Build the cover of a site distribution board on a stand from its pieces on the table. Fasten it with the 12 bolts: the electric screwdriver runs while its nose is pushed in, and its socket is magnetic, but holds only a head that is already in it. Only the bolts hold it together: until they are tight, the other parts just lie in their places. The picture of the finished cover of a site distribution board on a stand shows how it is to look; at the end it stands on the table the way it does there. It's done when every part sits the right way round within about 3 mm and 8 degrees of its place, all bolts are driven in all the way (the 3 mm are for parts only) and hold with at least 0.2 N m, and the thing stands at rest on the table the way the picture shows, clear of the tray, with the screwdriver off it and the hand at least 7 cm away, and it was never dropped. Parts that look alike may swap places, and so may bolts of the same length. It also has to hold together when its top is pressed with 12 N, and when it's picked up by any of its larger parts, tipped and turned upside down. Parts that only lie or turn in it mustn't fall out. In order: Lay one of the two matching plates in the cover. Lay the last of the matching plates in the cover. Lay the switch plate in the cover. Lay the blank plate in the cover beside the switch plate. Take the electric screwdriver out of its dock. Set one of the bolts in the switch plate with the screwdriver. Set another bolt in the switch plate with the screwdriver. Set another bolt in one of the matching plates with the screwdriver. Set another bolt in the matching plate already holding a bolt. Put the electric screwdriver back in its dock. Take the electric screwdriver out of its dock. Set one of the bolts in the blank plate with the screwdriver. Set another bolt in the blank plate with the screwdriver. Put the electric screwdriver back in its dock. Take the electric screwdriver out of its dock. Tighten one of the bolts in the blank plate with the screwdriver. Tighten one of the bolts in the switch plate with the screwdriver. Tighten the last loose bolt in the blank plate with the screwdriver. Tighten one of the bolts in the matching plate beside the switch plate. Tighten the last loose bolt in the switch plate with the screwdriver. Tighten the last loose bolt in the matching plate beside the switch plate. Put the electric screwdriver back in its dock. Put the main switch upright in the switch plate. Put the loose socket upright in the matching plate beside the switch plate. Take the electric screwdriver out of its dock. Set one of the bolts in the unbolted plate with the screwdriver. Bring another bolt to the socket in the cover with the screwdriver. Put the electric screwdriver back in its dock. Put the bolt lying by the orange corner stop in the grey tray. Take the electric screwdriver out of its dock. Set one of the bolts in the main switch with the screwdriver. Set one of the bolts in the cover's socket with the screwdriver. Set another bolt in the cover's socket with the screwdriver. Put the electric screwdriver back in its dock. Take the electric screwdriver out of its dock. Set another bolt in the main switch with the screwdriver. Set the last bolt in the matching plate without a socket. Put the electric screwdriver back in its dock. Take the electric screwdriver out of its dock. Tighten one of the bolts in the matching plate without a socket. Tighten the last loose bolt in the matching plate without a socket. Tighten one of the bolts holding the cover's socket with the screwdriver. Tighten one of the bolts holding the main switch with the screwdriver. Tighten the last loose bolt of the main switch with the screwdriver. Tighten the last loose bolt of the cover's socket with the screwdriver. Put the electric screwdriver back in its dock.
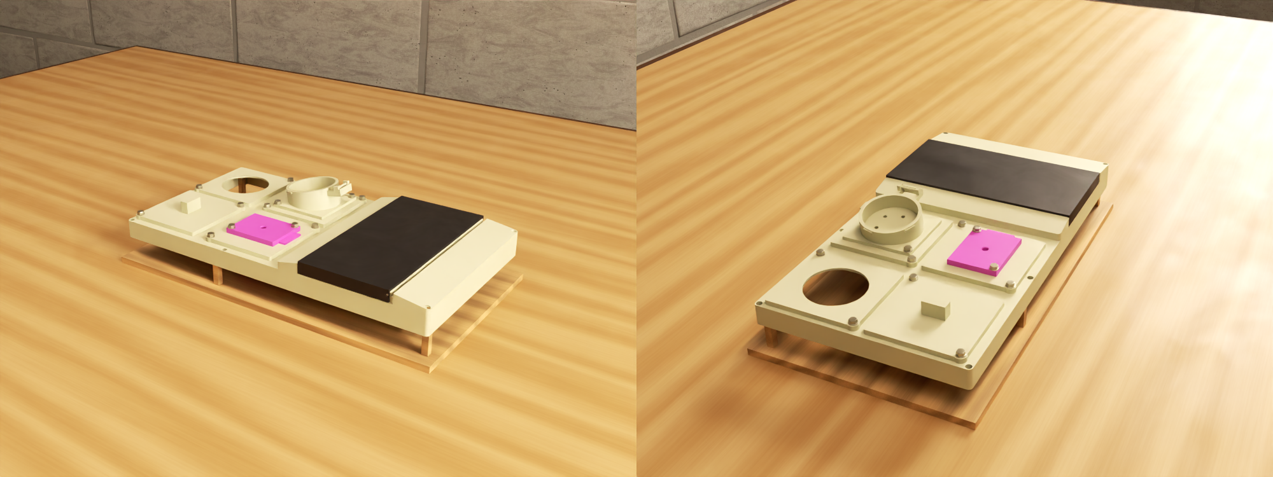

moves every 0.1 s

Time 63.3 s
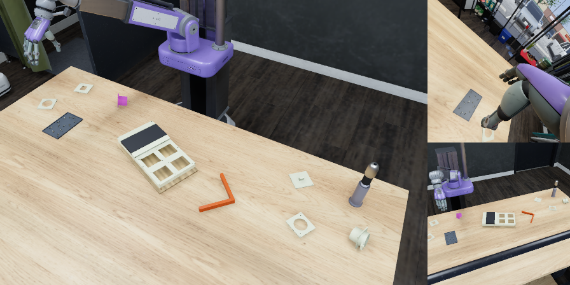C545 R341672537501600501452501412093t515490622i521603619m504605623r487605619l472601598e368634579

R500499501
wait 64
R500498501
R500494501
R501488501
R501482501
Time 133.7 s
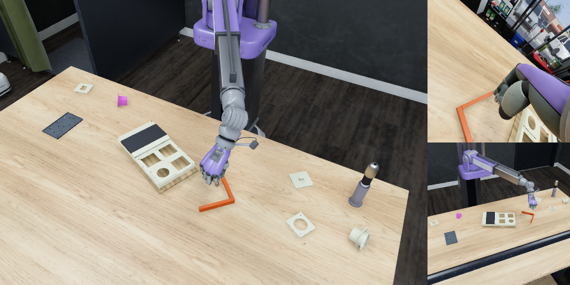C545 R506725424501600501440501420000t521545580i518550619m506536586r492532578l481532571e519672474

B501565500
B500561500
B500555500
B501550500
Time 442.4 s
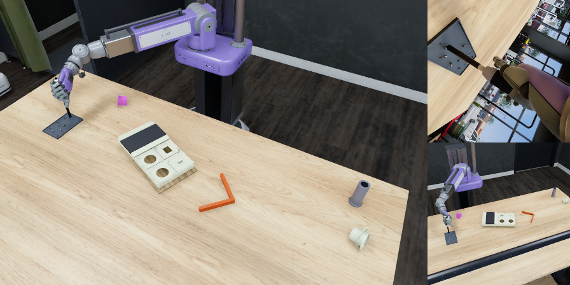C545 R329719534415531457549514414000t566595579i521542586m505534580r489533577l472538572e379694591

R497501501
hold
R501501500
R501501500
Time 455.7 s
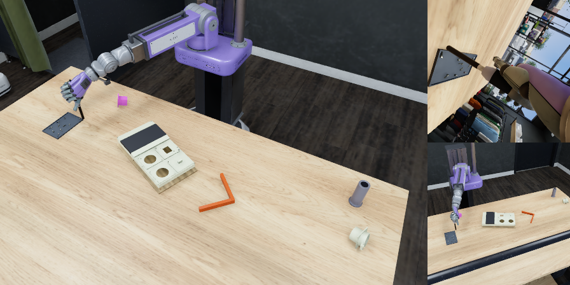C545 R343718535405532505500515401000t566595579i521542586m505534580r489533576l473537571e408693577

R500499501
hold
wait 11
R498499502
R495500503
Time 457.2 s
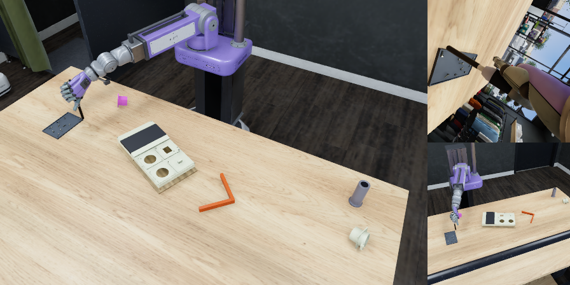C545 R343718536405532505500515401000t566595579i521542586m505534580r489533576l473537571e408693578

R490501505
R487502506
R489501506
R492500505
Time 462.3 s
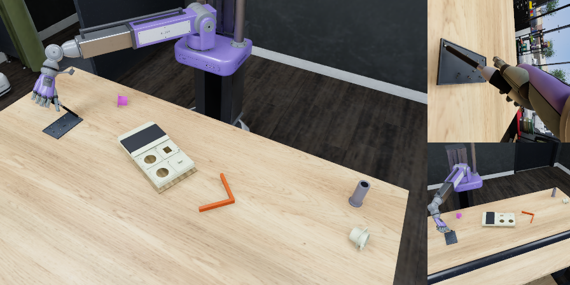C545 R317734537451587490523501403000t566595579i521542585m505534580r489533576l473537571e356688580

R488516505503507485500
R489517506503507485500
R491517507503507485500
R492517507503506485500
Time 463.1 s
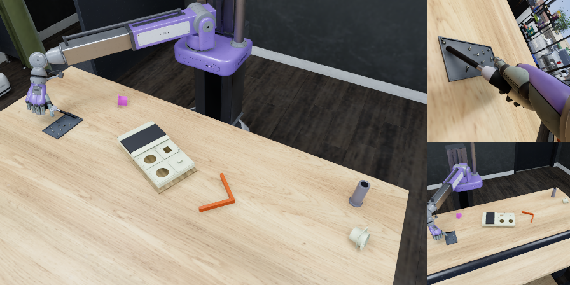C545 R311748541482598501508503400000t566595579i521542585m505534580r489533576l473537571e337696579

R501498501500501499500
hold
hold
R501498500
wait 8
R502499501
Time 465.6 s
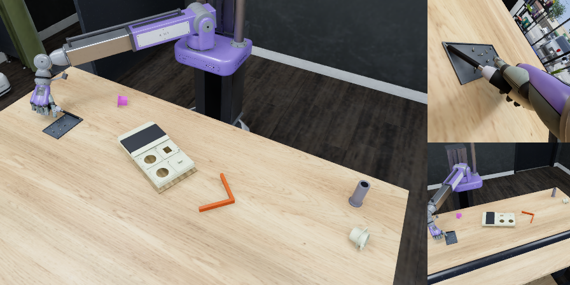C545 R315753545494600502495501400000t565596579i521542585m505534580r489533576l473537571e339700582

R504511507499506495500
R504509504499504496500l500499498
R504507502499501498500
R503506500500500499500
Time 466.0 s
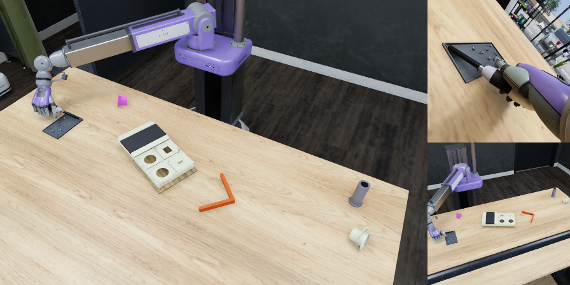C545 R316756547502600499490500400000t565596579i521542585m505534580r489532576l473536571e337703585

R503504500500500500500
R503504500500500501500
R503503500500499501500
R503502499
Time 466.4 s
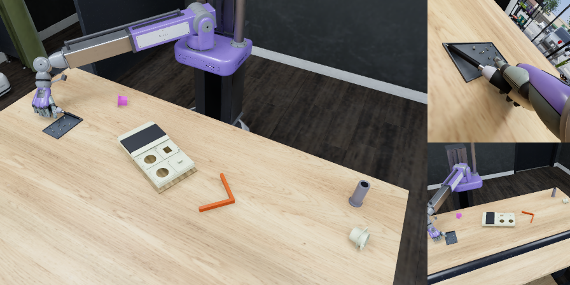C545 R316757547506600498491499400000t565596579i521542585m505534580r489532576l473536571e335705586

R503501499501500503500
R503500499
hold
hold
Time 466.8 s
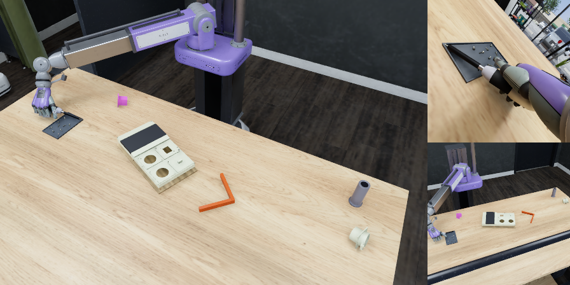C545 R316757547506600499490499400000t565596579i521542585m505534580r489532576l473536571e335705585

hold
hold
R501498499
R499494499501500505500
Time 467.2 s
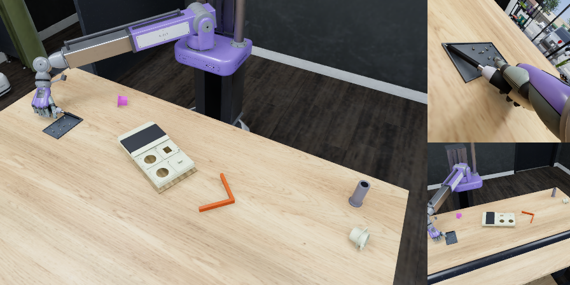C545 R315757547505600499490499400000t566596579i521542585m505534580r489532576l473536571e335705585

R499491499502500506500
R499489500502500506500
R498489499501499506500r500499495
R496488498501499506500
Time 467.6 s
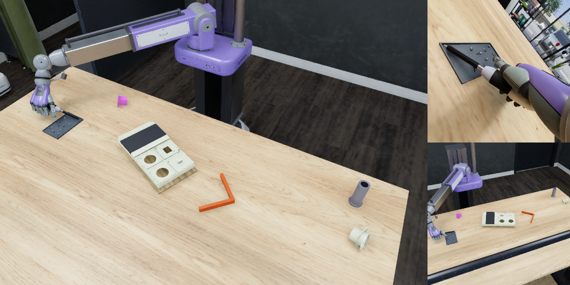C545 R314753546497600501491500400000t566595579i521542585m505534580r489532575l473536571e337701584

R495485496502497507500
R495479494502495509500
R496477494502495510500
R497480497501496508500
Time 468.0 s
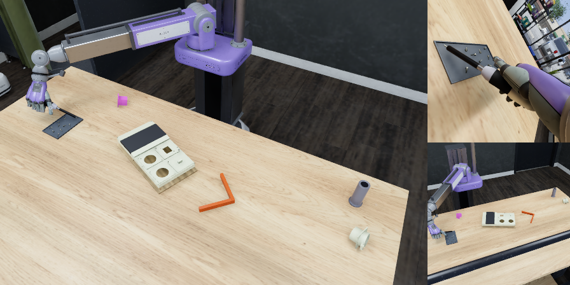C545 R311745544485599503497503400000t566595579i521542585m505534580r489532575l473536570e339695581

R499486498501497504500
hold
hold
hold
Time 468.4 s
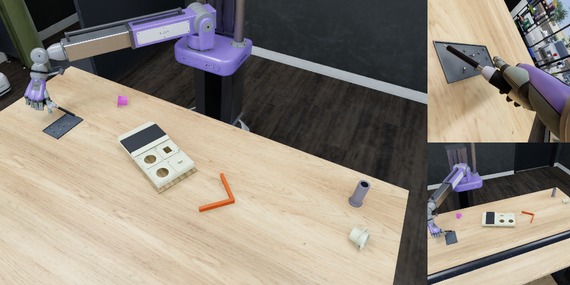C545 R311743543482598504499503400000t566595579i521542585m505534580r489532575l473536570e340692580

hold
hold
hold
hold
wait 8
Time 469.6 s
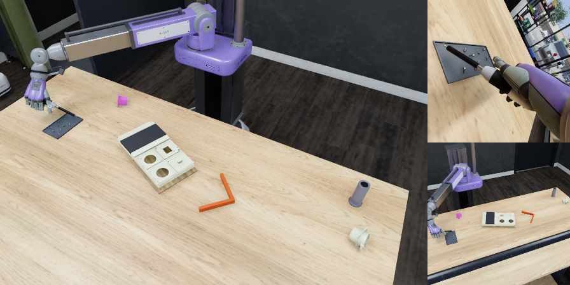C545 R311744543482598503499503400000t566595579i521542585m505534580r489532575l473536570e340692581

hold
hold
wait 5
R501497501
R500495501
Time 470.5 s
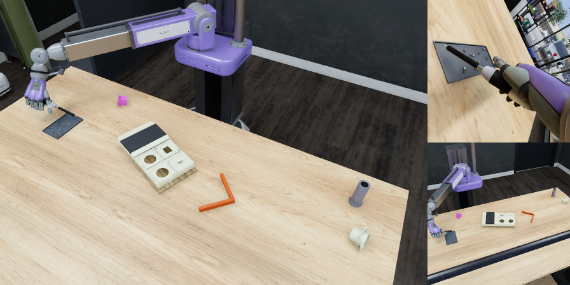C545 R311743543482598503499503400000t566595579i521542585m505534580r489532575l473536570e340692581

R501491500
R504486496499498501500
R508481490499496503500
R513476482498494505500
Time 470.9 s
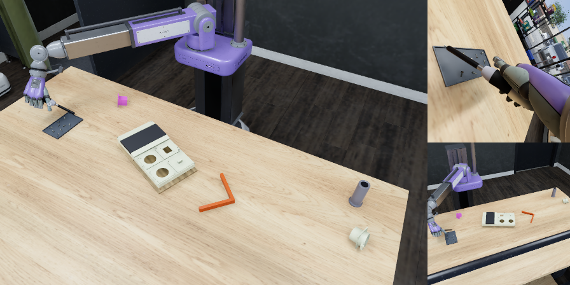C545 R312739541480598502502503400000t566595579i521542585m505534580r489532575l473536570e341688579

R518473475497492506500
R524471469497490507500
R528471465497488508500
R531472464496488509500
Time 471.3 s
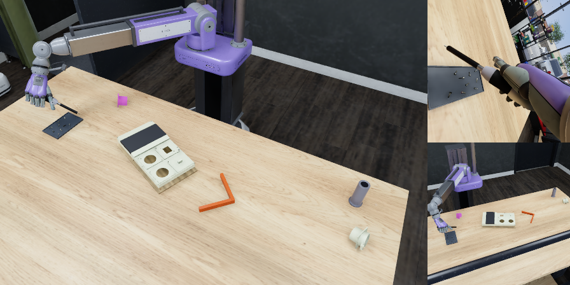C545 R321727528470595495516500401000t566595579i521542585m505534580r489532575l473536570e350680571

R532473464496488509500
R534476465496488509500
R535478465496488509500
R536482465495488509500
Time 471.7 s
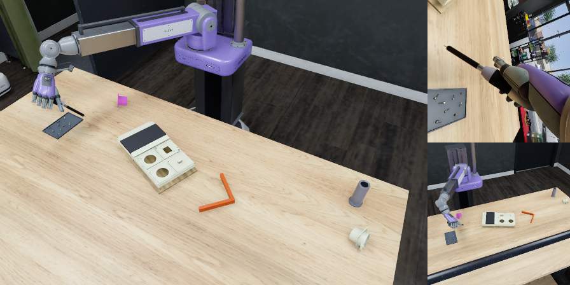C545 R335717512459590483533498406000t566595579i521542585m505534580r489532575l473536570e364674561

R538485464495487510500
R540487466495487510500
R542487468495487510500
R543488470494487510500
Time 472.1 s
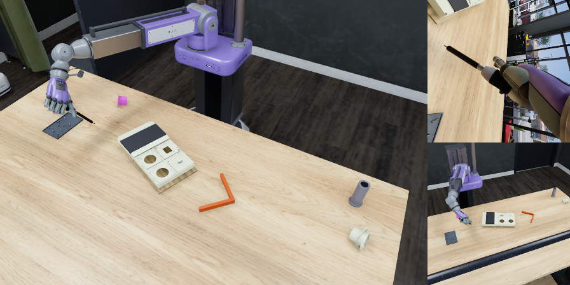C545 R351712497450581469551498414000t566595579i521542585m505534580r489532575l473536570e378672552

R545488470494487510500
R546489472494488510500
R547490473494488510500
R547491475494488510500
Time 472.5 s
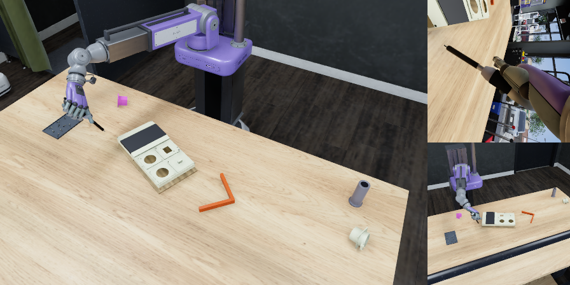C545 R370707483445569453566501424000t566595579i521542585m505534580r489532575l473536570e394673545

R547491477494489511500
R548490480493489510500
R549489482493489510500
R549489483494489510500
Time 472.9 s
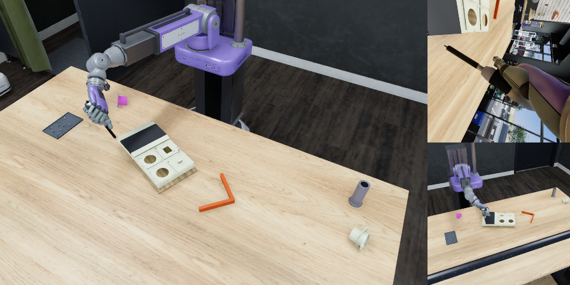C545 R391703473444555438576505436000t566595579i521542585m505534580r489532575l473536570e411674541

R549490484494490510500
R548493484493490509500
R547498485493491509500
R543502487495492508500
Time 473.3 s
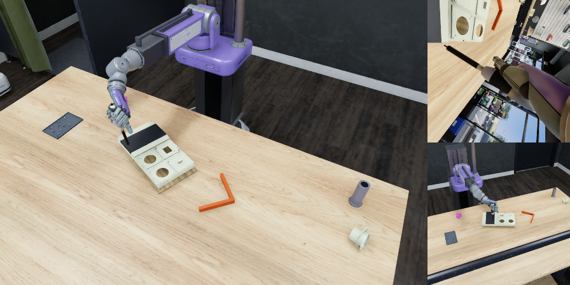C545 R412701465446540426583512446000t566595579i521542585m505534580r489532575l473536570e427676538

R538506488496494506500
R528508491497496503500
R518509494
R509507497500499500500
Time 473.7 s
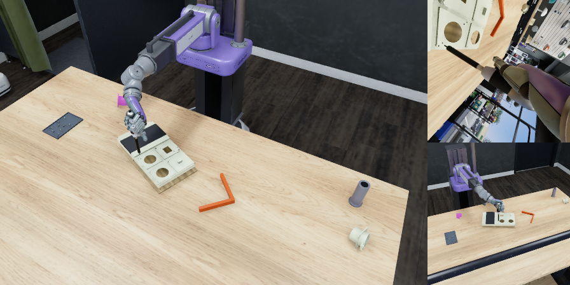C545 R424704460448533421585515450000t566595579i521542585m505534580r489532575l473536570e436681536

R503505499500499500500
hold
R499499502
hold
hold
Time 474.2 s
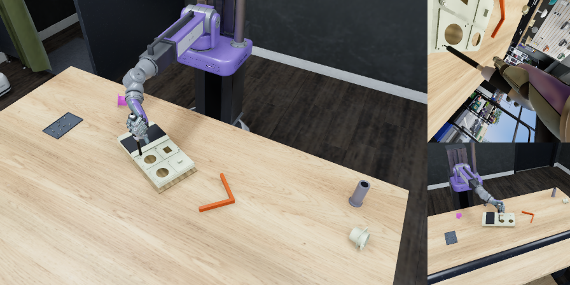C545 R425706460449533421586515451000t566595579i521542585m505534580r489532575l473536570e437683535

hold
R500498501501500500500
hold
hold
R499498502
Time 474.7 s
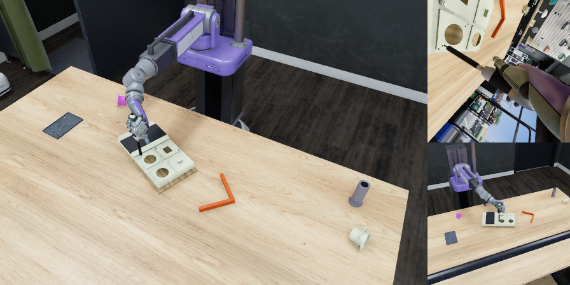C545 R425706460449533421586515451000t566595579i521542585m505534580r489532575l473536570e437682535

hold
hold
hold
R499499501
R497499501
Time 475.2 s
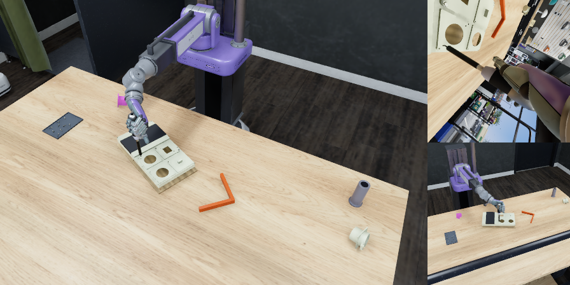C545 R425706460449533421586515451000t566595579i521542585m505534580r489532575l473536570e436682535

R496499500
R495500499
R496500500
R498501501
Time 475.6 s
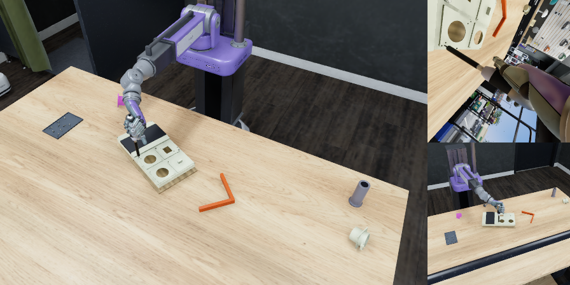C545 R423706459449533421586515451000t566595579i521542585m505534580r489532575l473536570e435683534

R500501501
hold
R500499502
hold
R499499502
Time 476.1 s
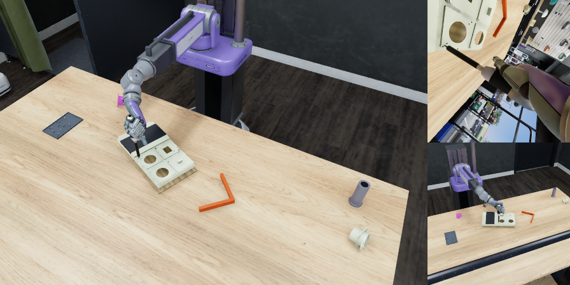C545 R423707459449533421586515451000t566595579i521542585m505534580r489532575l473536570e435684534

R499500501
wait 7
R500499502
hold
R500499501
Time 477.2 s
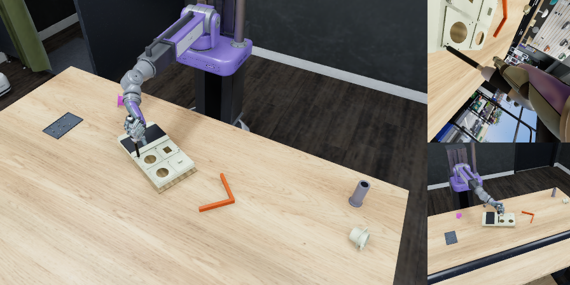C545 R423708459449533421586515451000t566595579i521542585m505534580r489532575l473536570e435684534

hold
Rm500499495
hold
hold
R500497501m500499494
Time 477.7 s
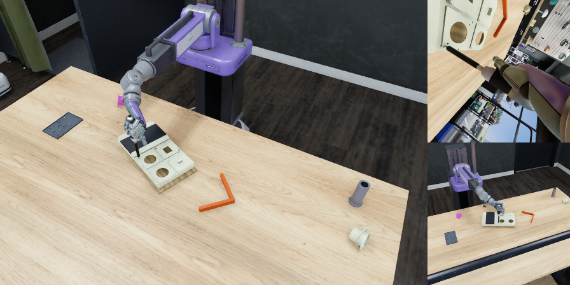C545 R423708459449534421586515451000t566595579i521542585m505534580r489532575l473536570e435684534

hold
R498497501
R497498501
R497498502
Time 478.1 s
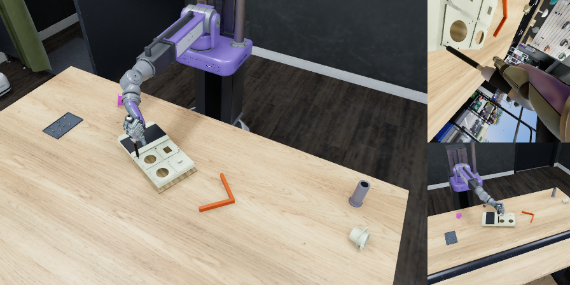C545 R422707459449533421586515451000t566595579i521542585m505534579r489532575l473536570e434684534

R499499502
hold
R500500501
hold
